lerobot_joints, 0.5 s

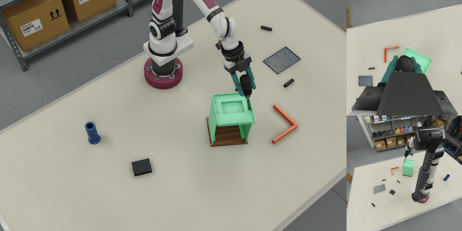R joints -1 2 106 -3 52 -7, 427 36 1078, 46 13 -88, -15 -96 -23, 35. Camera 899 -643 2135, -43 33 -84, 61 79 0
{"j1.pos": -0.6, "j2.pos": 1.7, "j3.pos": 106.4, "j4.pos": -3.0, "j5.pos": 51.9, "j6.pos": -6.8, "grip.pos": 44}

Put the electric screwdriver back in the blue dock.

{"j1.pos": 6.5, "j2.pos": -1.4, "j3.pos": 113.5, "j4.pos": 13.3, "j5.pos": 46.7, "j6.pos": -20.8, "grip.pos": 0}
